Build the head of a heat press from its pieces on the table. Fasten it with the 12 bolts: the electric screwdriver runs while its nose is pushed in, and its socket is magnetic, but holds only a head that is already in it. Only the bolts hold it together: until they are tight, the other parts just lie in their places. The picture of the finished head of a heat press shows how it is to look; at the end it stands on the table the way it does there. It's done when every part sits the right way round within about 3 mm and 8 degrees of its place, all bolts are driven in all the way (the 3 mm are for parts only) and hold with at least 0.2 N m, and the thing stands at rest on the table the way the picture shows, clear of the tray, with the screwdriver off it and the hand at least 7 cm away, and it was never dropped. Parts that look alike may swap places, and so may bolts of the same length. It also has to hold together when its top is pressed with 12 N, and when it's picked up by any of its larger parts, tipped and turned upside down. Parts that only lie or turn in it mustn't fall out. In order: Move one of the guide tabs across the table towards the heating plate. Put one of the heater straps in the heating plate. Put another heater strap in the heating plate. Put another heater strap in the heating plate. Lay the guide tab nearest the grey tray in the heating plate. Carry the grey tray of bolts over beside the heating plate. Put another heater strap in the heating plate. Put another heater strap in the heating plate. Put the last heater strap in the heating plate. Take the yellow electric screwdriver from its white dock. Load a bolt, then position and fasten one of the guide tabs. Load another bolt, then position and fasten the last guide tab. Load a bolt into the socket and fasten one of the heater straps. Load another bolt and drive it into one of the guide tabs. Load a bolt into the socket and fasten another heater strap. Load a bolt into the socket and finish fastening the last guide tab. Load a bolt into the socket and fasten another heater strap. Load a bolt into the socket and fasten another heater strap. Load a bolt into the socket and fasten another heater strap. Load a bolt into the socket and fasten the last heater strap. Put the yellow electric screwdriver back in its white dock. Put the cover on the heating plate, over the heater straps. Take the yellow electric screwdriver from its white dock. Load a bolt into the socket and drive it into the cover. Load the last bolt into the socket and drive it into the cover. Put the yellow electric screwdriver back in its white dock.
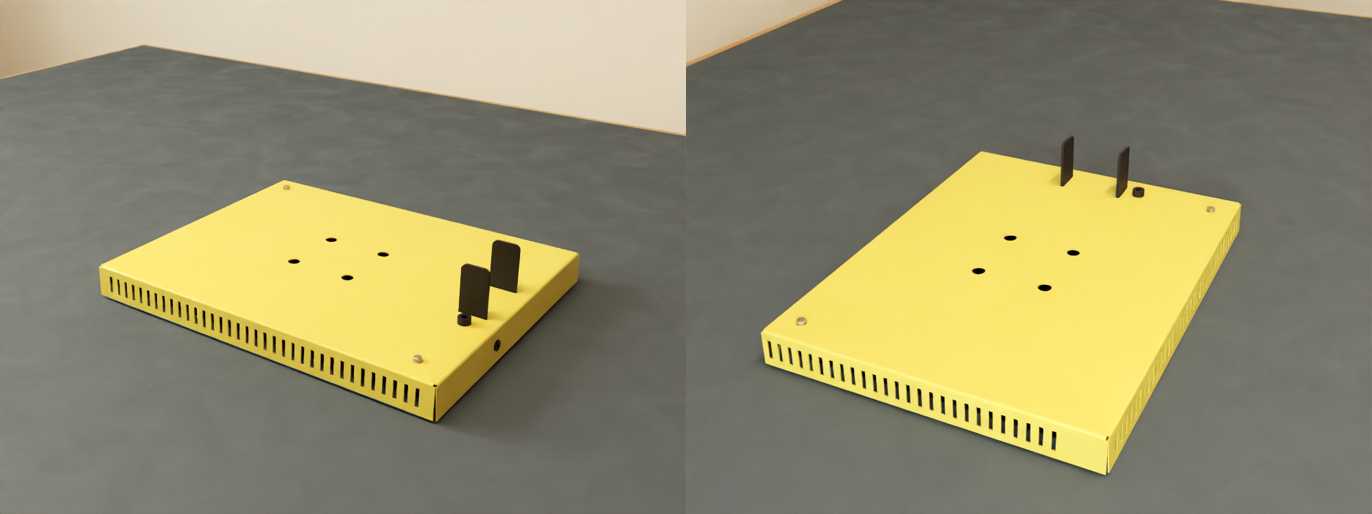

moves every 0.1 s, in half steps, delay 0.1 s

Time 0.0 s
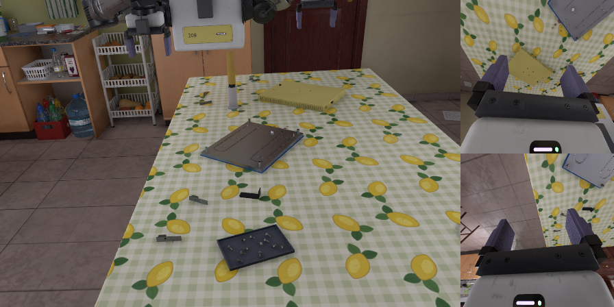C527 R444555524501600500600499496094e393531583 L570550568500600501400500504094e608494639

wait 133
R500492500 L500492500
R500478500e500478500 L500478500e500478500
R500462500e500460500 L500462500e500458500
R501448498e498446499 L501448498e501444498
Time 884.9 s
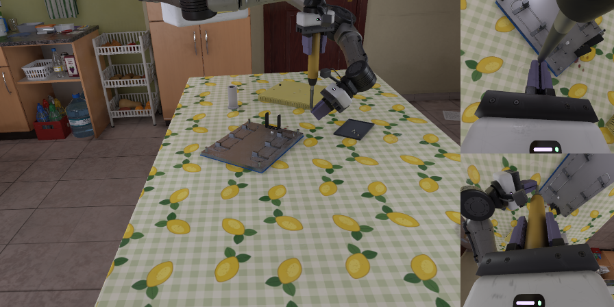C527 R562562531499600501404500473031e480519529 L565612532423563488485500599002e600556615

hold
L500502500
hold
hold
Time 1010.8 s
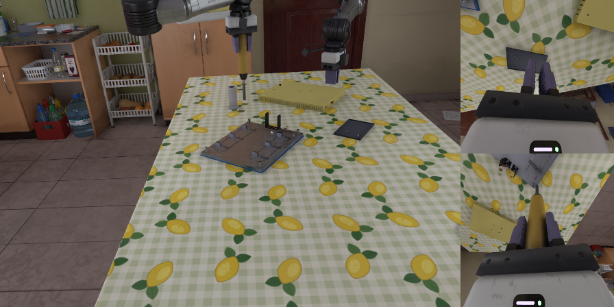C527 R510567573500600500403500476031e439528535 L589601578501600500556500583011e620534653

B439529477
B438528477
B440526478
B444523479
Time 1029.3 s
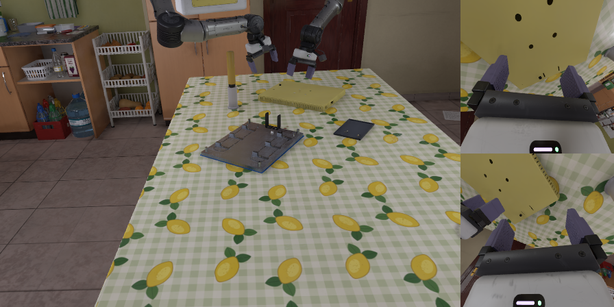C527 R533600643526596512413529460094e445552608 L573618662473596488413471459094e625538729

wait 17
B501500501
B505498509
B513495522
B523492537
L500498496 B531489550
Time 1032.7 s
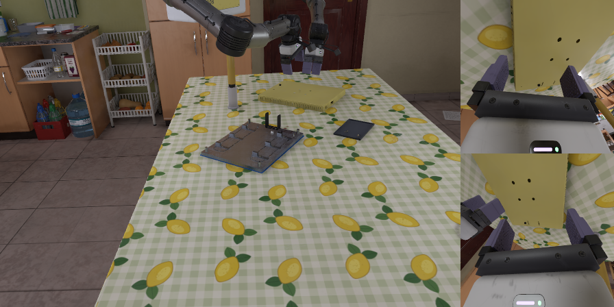C527 R563600633516596524445529422094e504552559 L587618669483596476445471422094e598538754

hold
hold
hold
hold
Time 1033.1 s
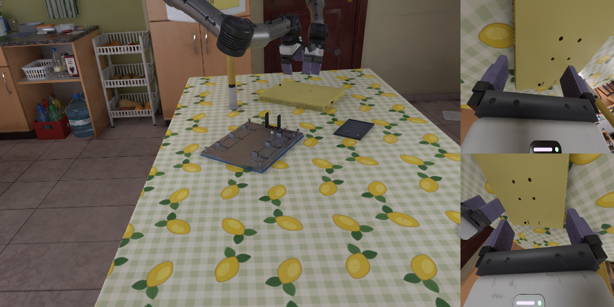C527 R563600634516596524445529421094e504552559 L587618670483596476446471421094e598538754

hold
hold
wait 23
R500504500 L500506500
R500512500 L500514500
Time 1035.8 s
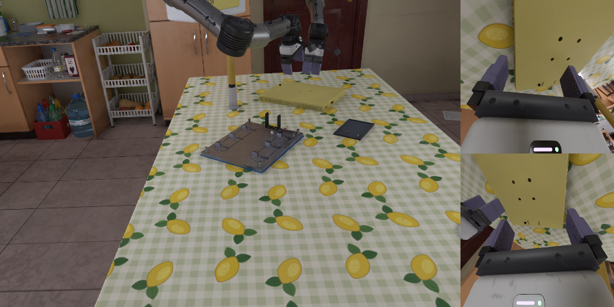C527 R563600633516596524445529421094e504552559 L587618670483596476446471421094e598538754

R500526500 L499530497
R498540499 L500546496
R499554497 L499554495
R499564497 L496554495
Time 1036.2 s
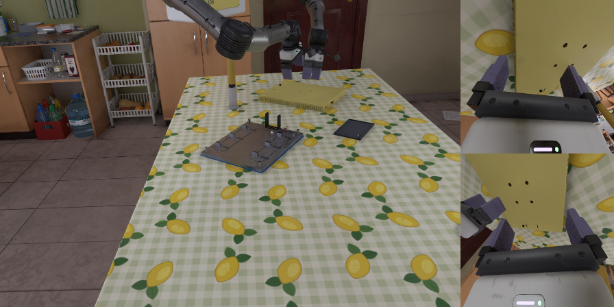C527 R563606633516596524445529421094e503554559 L587626669482596476446470421094e598541752

R499570497 L496544495
R499568497 L499528497
R499566497 L500512500
R498562499 L500504500
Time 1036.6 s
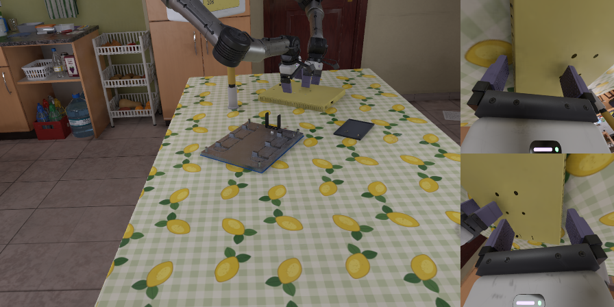C527 R563621633516596524445529421094e501560562 L586634668482596476446470421094e597547749

R499556502
R501548503
R502536504
R502522504
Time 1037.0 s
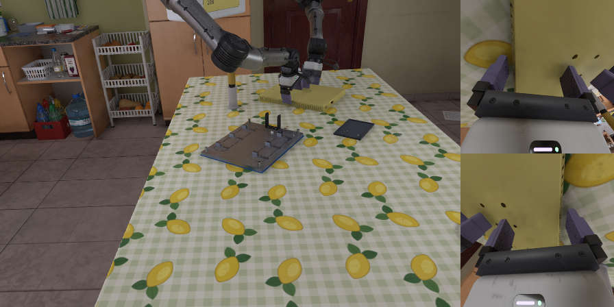C527 R562631633516596524445529421094e499566566 L586634668482596476446471421094e597547749

R502512504 L499500497
R506504506 L495500492
R508500510 L493500489
R508498510 L493498489
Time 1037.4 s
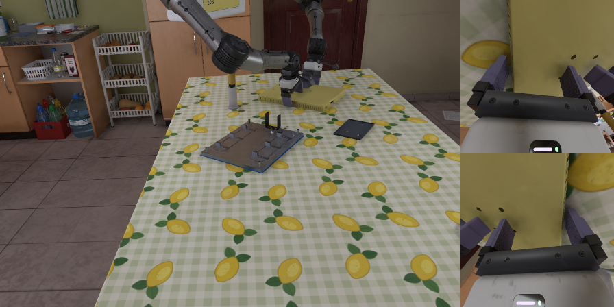C527 R564634634516596524446529421094e500567568 L585634667483596476446471421094e597547748

R508500510 L495498490
R508500514 L492498486
R510498518 L490498482
R513498522 L487496478
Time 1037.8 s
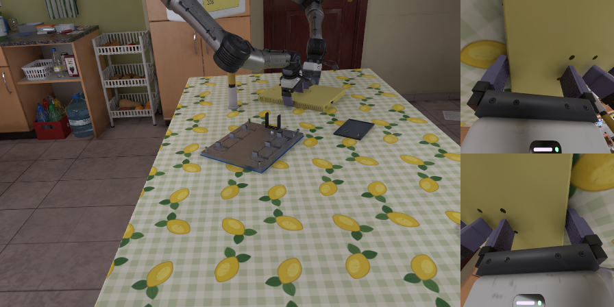C527 R564634635515596522445526421094e501567569 L585634667484596478445473421094e597548747

R514498523 L486496477
R515496525 L484496476
hold
hold
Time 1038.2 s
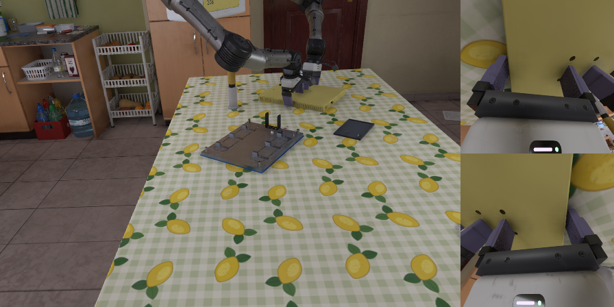C527 R564635635513597520444524420094e502567570 L585634666485597480445475420094e598549746

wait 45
R515492525 L484492476
R515488525 L484488476
R515480525 L484478476
R513466524 L484468476
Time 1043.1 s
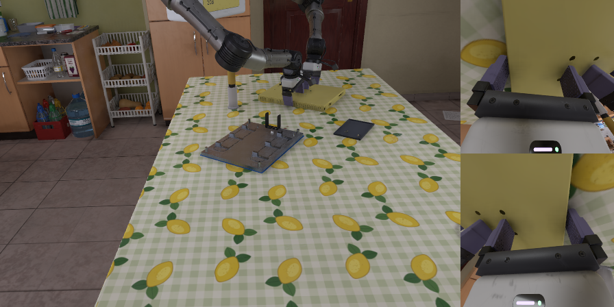C527 R564634635513597519444523420094e502567570 L585634667485597480445475420094e598549746

R513454524 L484460476
R513448522 L486456473
R515448518509504494500 L488454465491504506500
R514454508509510494500 L494458452491510506500
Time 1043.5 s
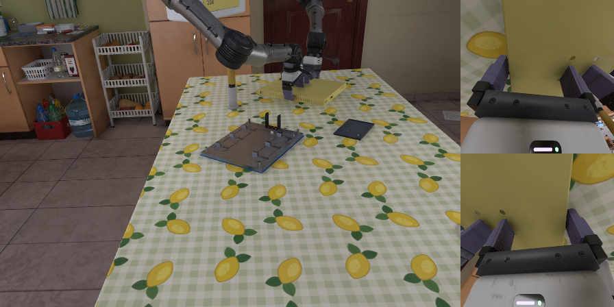C527 R564627634513597520444524420094e503564568 L585626666485597481445476420094e598546748

R516458496510514492500 L500462439489514507500
R519462484510518492500 L503466422489520507500
R521462473510524492500 L508466409490526508500e524512433
R523458462510530492500 L514464396490530508500
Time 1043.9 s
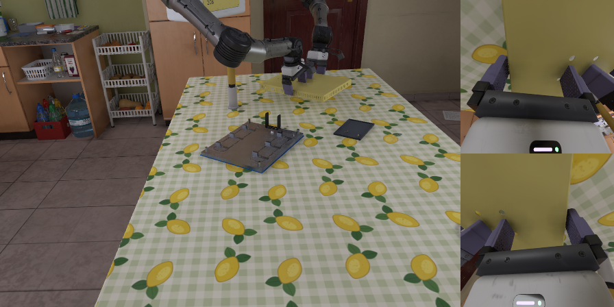C527 R565620628516597518435524428094e502561563 L589619657483597483436476427094e601545743

R526454457508534491500 L516462388490534508500
R528454454507534492500 L516460385491534506500
R530454455507534492500 L513460386493536508500
R533454452508536491500 L511460385493536508500
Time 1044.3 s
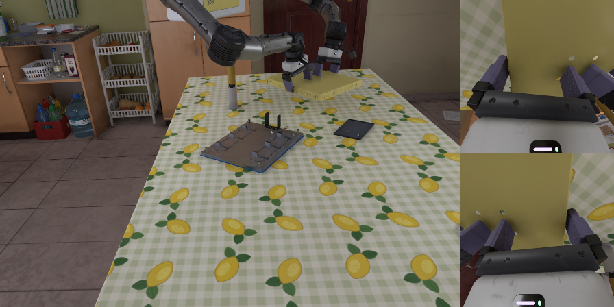C527 R566613616520597513420524445094e497558557 L597612639479597487421475445094e606547726

R536454452506536490500 L508458383492536509500
R537452450506536490500 L502458384492536509500
R540452454505534489500 L500460388495534509500
R540454457505532489500 L496464395495532509500e496488390
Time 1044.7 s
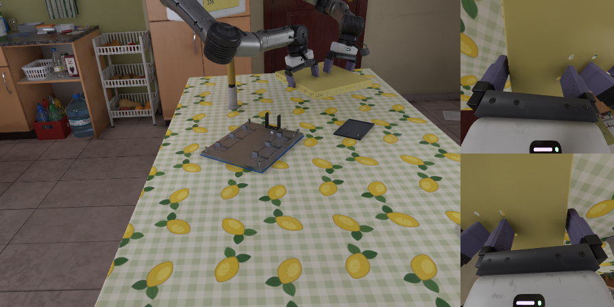C527 R569606604523597508409524467094e494555552 L604603618476597493409475466094e609546704

R539458463505528489500 L493468407494530510500
R536464471505524489500 L488474423495524511500
R532470477503518490500 L484482441495518511500
R530476485502512489500 L478492459495512511500
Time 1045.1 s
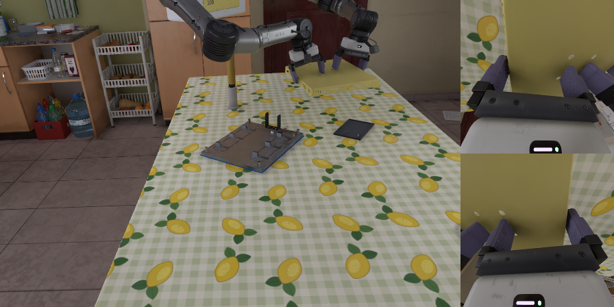C527 R572600596524597504404524485094e493552549 L609597602475597498405475484094e608542685

R526482492502508489500 L474496473497508510500
R524486498
hold
L471502490
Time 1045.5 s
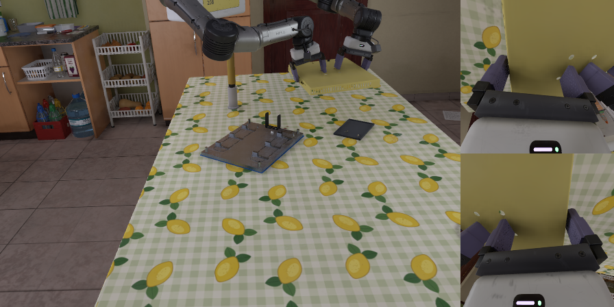C527 R572598594524597503404524489094e493551548 L610596599475597499404475488094e607541680

hold
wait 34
B500500498
B500500491
L470502491 B500500479
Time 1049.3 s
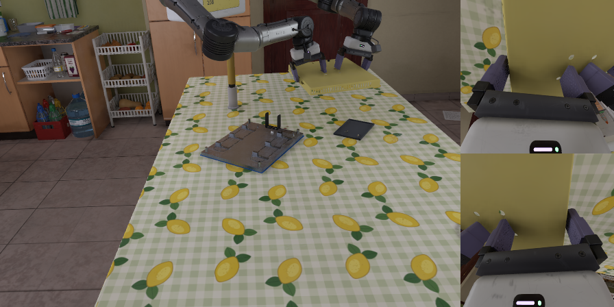C527 R572598593524597503404524489094e492551548 L610596599475597499404475488094e607541679

B500500466
B500500454
B500500443
B500500434
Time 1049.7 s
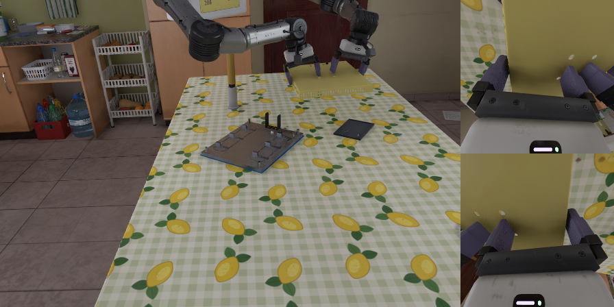C527 R563598583524597500403524500094e482551547 L601596585475597502403475499094e608541668

B500499428
B500499423
R521490496 B501500421
B501500420
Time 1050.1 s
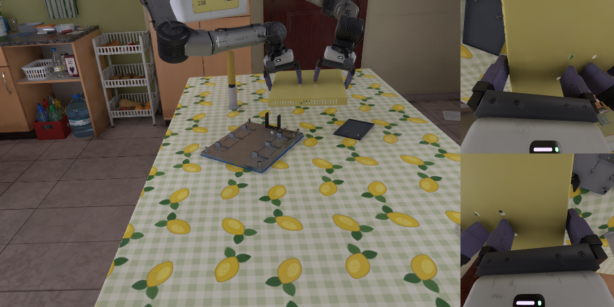C527 R543598566523597495405524520094e457551549 L580596559476597507405475519094e604541640

B500500422
B500500426
B500500432
B500500441
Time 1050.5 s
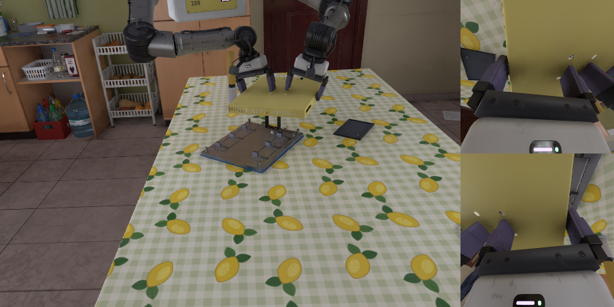C527 R519598554522597490412524541094e430551556 L554596539478597512412475540094e595541612

B500500450
B500500461
B500500473
B500500486
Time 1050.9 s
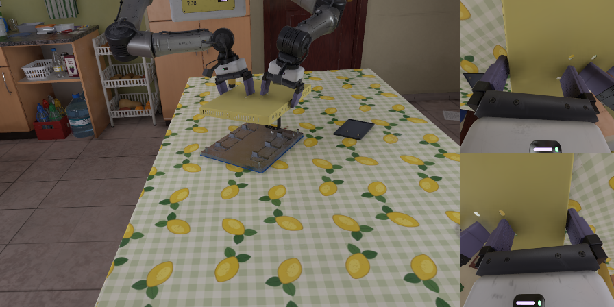C527 R503598549520597487418524552094e414551564 L535596529480597515418475552094e585541594

hold
hold
hold
hold
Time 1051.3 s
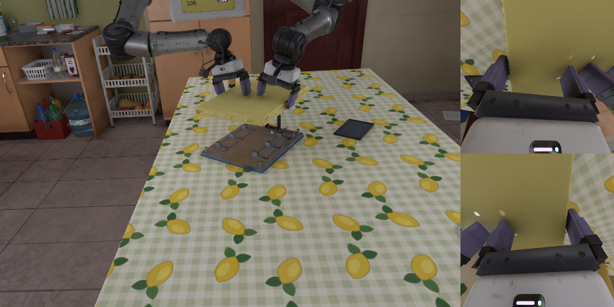C527 R501598549520597487419524553094e411551565 L534596529480597515419475553094e583541592

hold
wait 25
R520492486 L472506511
R520498486 L471512513505502510500
R517510487495502492500 L471526513
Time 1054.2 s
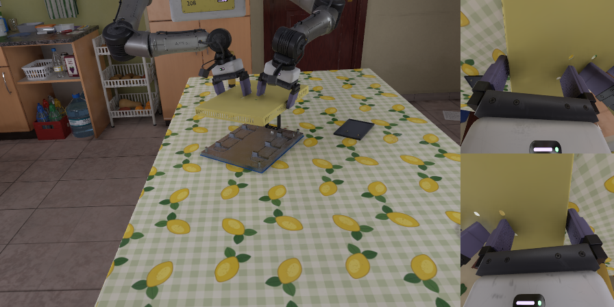C527 R501599549520597487419524553094e411552565 L533596528480597515419475553094e583541592

R514522488 L469540512506502513500
R515534486497502493500 L469550512506502513500
R515540486497502493500 L469556509506502513500
R518536485497502493500 L470552510506504513500
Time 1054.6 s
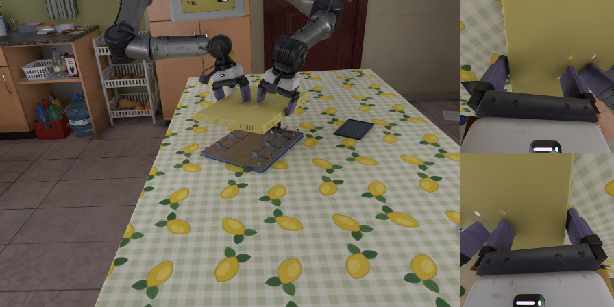C527 R501605548519597487419522554094e412554567 L533603528478596516419473553094e581545592

R517528487 L470542510
R517516487495502492500 L470530510
R517510487 L470520510
R517508487 L472520511505502510500
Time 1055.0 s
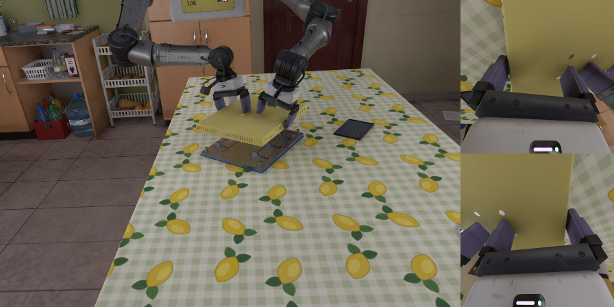C527 R500613548517598488419521554094e413557568 L533612528477596517420471553094e578549592

R520510486 L473522514
R520514486 L473528514
R520518486 L471532513
R518518485 L469532512
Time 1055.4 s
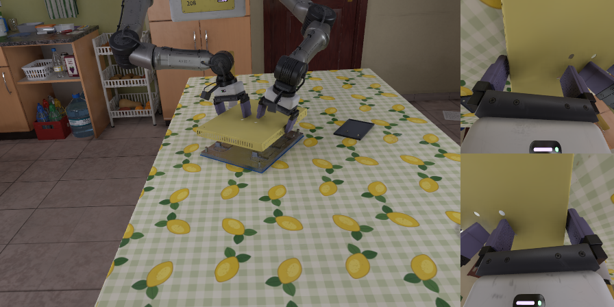C527 R500617548517598488419521554094e414559569 L533616528476596517420471553094e576551592

R518514485 L471526513
R521506485 L471520513
R523500486 L474514512
R521494485 L471508513
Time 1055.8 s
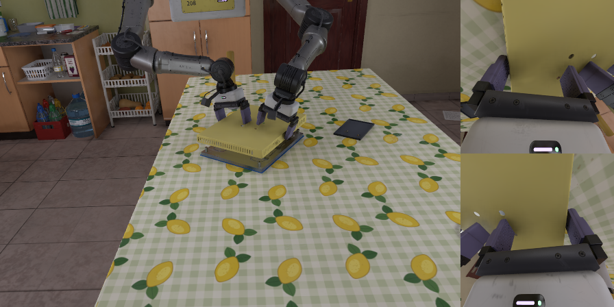C527 R500622548517598488419521554094e414562571 L533621528476596517420471553094e574553592

hold
hold
hold
hold
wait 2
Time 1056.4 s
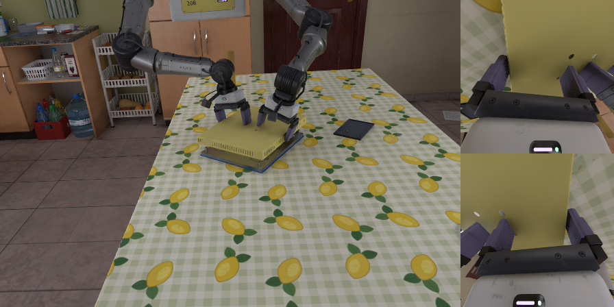C527 R500623548517598488419520554094e415562571 L533622528476596517420471553094e574554592

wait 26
R520490486 L471502513
R521492489 L469504512
R521494489 L469506512
L470506510
R522492487 L470506510
R522492487
